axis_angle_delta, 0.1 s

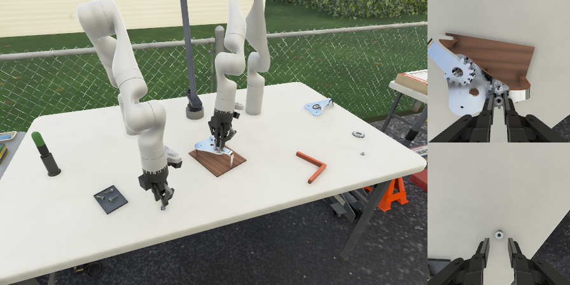R 609 -267 56, 0 0 -100, 87 50 0, 32. L 427 2 103, 7 -13 -99, 86 50 -1, 15. Camera 1204 -267 679, -78 24 -58, 30 95 0

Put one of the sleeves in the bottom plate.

right position: 0.0 0.0 0.0
left position: 0.1 -0.2 -0.2; rotation: 0.90 0.44 0.00 5.0; gripper: 0.0
